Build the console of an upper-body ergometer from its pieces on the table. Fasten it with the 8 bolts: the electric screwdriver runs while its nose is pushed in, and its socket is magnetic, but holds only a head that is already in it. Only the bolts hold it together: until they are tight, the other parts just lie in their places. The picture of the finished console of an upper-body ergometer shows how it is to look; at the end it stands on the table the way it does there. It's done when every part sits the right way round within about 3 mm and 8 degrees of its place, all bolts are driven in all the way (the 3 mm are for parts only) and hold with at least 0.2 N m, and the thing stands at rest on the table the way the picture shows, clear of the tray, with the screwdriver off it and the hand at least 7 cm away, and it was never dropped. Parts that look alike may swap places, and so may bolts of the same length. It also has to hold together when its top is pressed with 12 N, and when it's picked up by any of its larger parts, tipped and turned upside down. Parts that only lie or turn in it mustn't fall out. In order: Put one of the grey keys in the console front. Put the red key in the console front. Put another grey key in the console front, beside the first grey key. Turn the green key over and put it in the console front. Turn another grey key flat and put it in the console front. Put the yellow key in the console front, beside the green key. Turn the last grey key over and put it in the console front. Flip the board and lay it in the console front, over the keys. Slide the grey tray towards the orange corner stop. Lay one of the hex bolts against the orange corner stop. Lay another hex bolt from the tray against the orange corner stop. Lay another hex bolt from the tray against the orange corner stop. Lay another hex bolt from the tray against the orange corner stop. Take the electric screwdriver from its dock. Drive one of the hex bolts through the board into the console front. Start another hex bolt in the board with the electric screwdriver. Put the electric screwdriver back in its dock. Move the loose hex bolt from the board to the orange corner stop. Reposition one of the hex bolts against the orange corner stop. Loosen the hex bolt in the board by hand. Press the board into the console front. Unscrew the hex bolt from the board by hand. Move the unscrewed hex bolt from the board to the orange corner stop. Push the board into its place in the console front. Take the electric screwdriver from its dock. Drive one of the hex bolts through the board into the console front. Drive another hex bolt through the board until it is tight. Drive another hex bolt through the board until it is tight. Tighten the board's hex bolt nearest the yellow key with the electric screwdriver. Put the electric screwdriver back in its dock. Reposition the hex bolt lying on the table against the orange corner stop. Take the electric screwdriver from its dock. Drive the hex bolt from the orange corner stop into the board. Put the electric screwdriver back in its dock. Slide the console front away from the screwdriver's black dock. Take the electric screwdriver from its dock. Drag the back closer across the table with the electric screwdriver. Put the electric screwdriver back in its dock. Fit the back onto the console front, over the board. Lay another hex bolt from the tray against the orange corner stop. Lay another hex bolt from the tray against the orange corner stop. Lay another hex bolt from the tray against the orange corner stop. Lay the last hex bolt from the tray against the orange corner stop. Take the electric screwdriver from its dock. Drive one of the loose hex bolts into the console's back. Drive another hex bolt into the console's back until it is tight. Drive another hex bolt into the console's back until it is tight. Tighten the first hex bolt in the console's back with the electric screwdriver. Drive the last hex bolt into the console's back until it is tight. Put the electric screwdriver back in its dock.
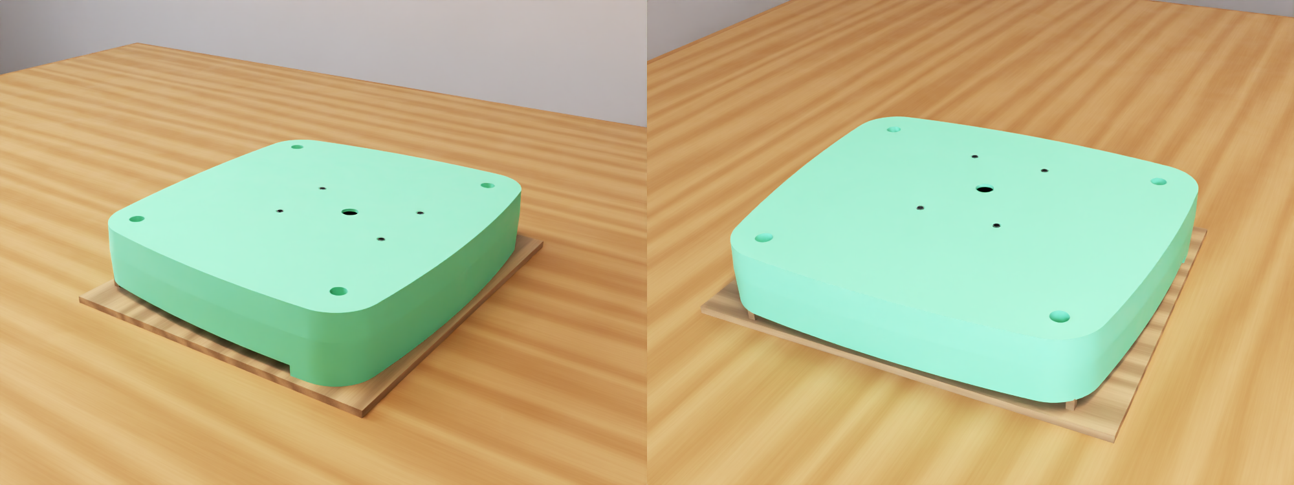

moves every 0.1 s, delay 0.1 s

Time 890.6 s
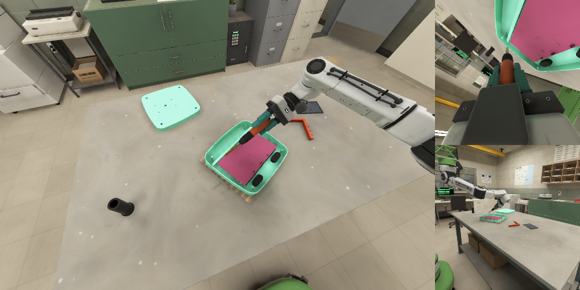C556 R540609340424554465564568465030e617560282 E480556

R531502498479523500500
R531501498479523500500
R531500497479522501500
R530499496479521502500e517499476
R530499496478521503500
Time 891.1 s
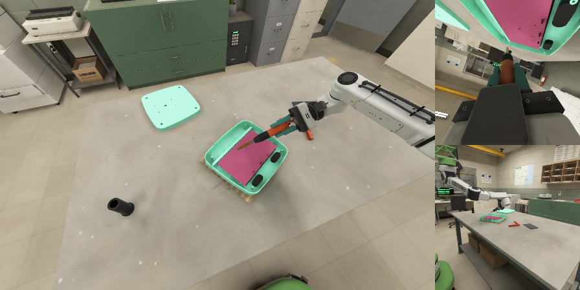C556 R556610338412543481540546421030e627562269 E480556

R530499495478520503500
R530499493478520504500
R529498493478520505500
R528498494479519506500
R523498496483515505500
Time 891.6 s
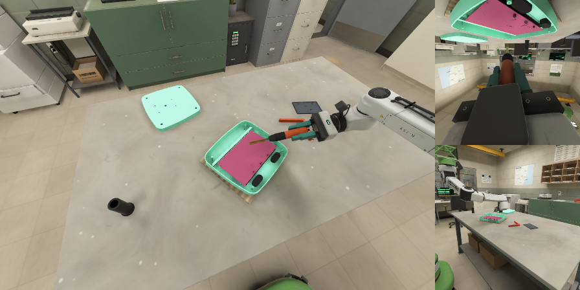C556 R570610335406533497508515401030e633562258 E480556

R516499498488510504500e504507483
R508499499494505502500
hold
R500498500
R500499500
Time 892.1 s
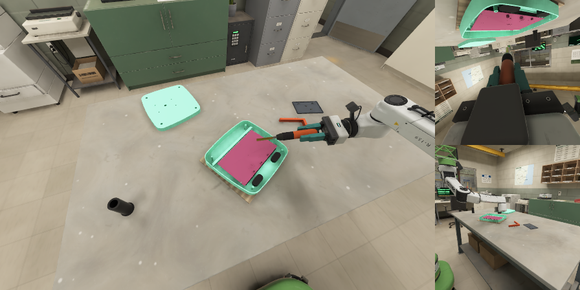C556 R576609335404529505495500400030e635564251 E480556

hold
B500499500
B500495500
B501488500
B502480500
B502473500
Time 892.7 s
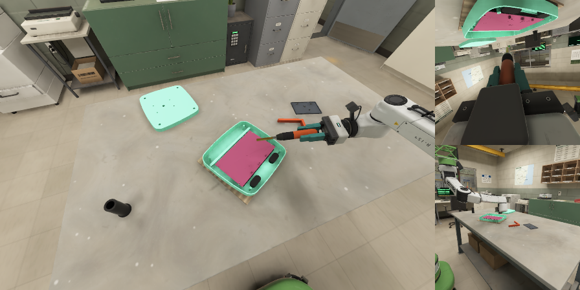C555 R578608338405529505495501400030e637562254 E480556

B502467500
B503461500
B504455500
B504450500
B503447500
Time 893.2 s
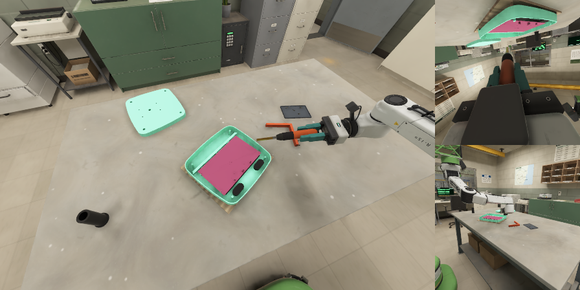C556 R582609338404529504496501400030e643564255 E480556

B504444500
B504442500
B504441500
B504441500
B505442500
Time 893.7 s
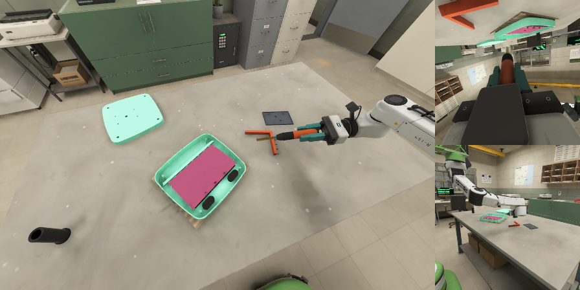C556 R579610336404529504496501400030e639564253 E480556

B505444500
B504447500
B503451500
B503455500
B503461500
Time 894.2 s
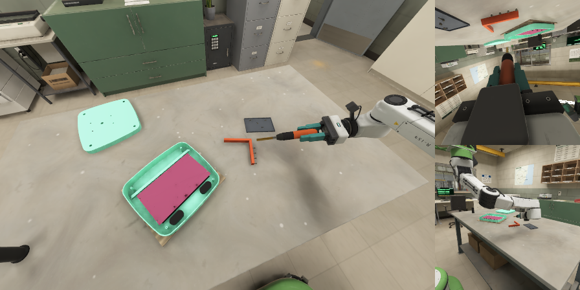C556 R581611337404529503497501400030e639565254 E480556

B502467500
B502474500
B502481500
B501488500
hold
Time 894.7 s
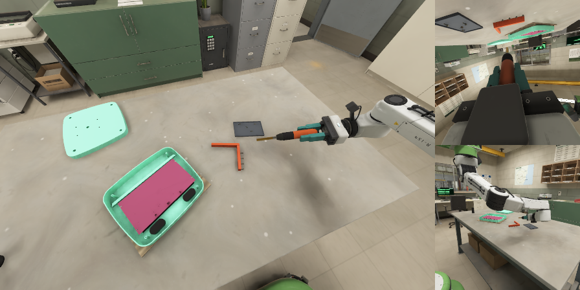C556 R577609336404529504495501400030e636563253 E480556

hold
hold
hold
hold
hold
hold
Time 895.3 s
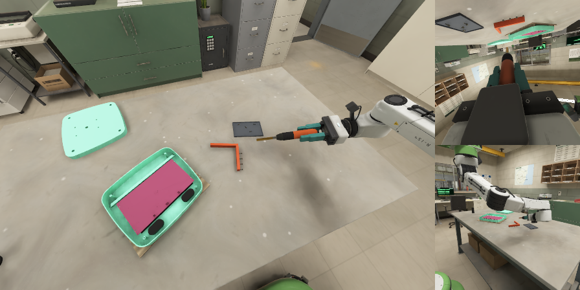C556 R576609336404529505495501400030e636563252 E480556

hold
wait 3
R500501500
R500510500
R499520499
R499530499
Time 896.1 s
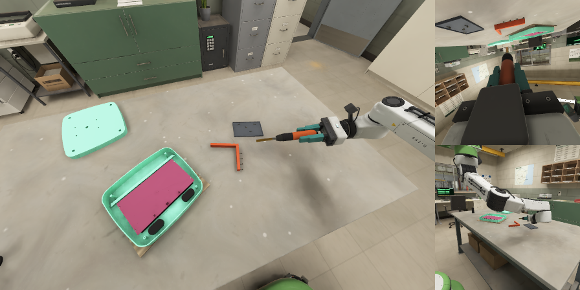C556 R576614336404529505495501400030e634566253 E480556

R500536499
R499534500
R498528500e490511507
R496521500
R494517500
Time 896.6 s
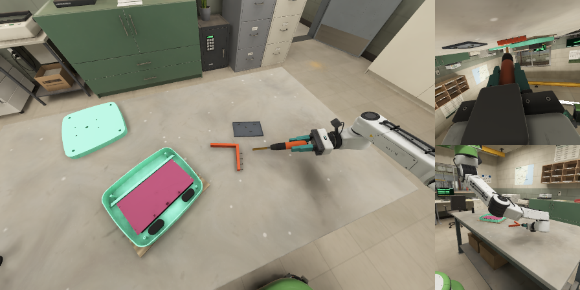C556 R575629335404529505495501400030e629573256 E480556

R493514500
R495511500
R497506500
hold
hold
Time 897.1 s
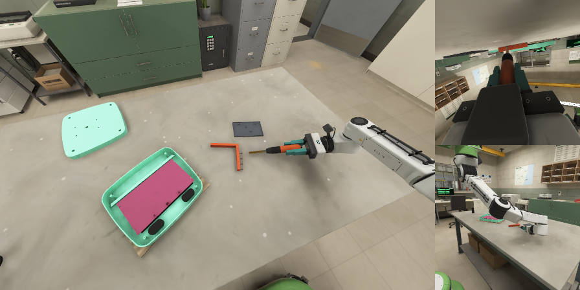C556 R573635336404529505495501400030e626576258 E480556

hold
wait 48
R497499500
R492500500
R488501500500501501500
R487501499
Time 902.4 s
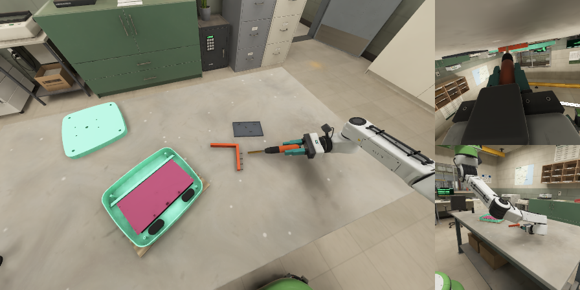C556 R570635336404529505495501400030e626577257 E480556

R489500499
hold
hold
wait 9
R500500500
R500501500
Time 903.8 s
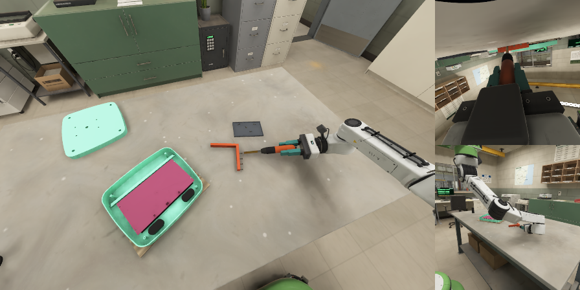C556 R567635336404529505494501400030e625578257 E480556

R500502500
R499502500
R499502500
R499502499
R500499500
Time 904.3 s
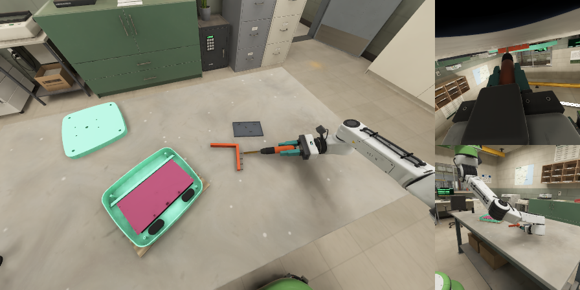C556 R567636336404528505494501400030e624579257 E480556

hold
hold
hold
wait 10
R499500499
hold
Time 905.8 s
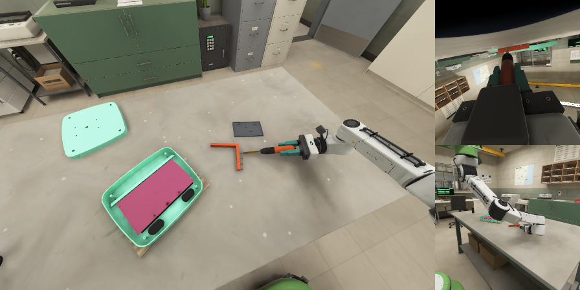C556 R567636336404528506494501400030e625579257 E480556

R498500499
R497500500
R496500500500500499500
R496499500
R497499500
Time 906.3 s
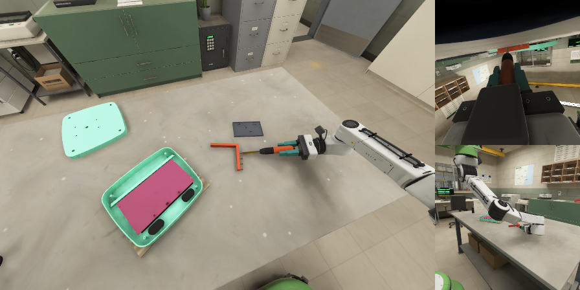C556 R566636336404528506494501400030e624579257 E480556

R497500500
R497500500
R497500500
R497500500
R497500500
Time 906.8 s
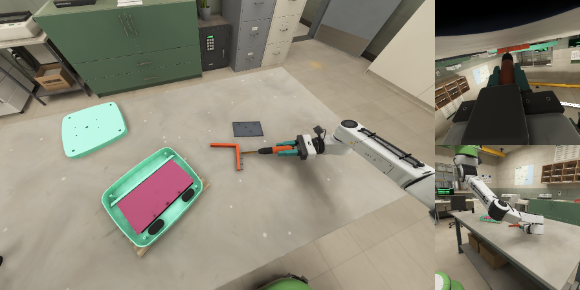C556 R564636336404528506494501400030e624579257 E480556

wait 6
R500500500
R503499500
R509497500
R515495499
R517495499
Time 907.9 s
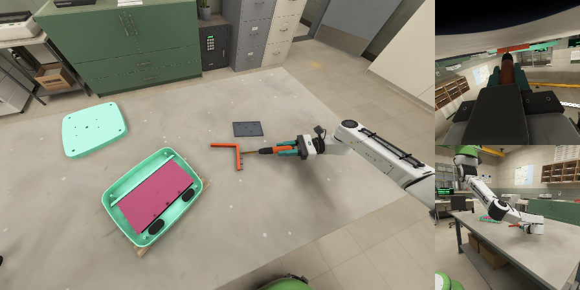C556 R567636336404529506494501400030e625578256 E480556

R515495499
R512496499
R506497500500500501500
hold
hold
